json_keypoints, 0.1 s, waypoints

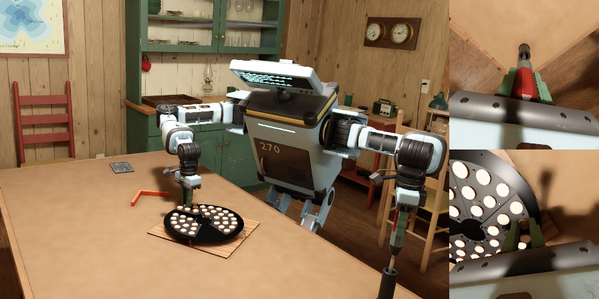R 493 -181 58, 1 -1 -100, -23 -97 0, 20. L 513 588 237, 0 -1 -100, -96 -28 0, 32. Base. Camera 1582 779 719, -77 -56 -29, -60 80 6
{"right": {"points": [492.0, -180.4, 178.4, 497.6, -161.8, 58.3, 488.4, -200.5, 58.5]}, "left": {"points": [513.4, 588.8, 356.7, 488.2, 580.6, 236.8, 538.2, 595.0, 236.6]}, "base": [0.0, 0.0, 0.000]}

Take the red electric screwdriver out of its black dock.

{"right": {"points": [491.9, -179.9, 174.4, 495.3, -170.8, 54.4, 490.8, -190.3, 54.5]}, "left": {"points": [513.6, 588.5, 416.7, 503.6, 585.1, 296.7, 522.8, 590.5, 296.6]}, "base": [0.0, -0.1, 0.000]}
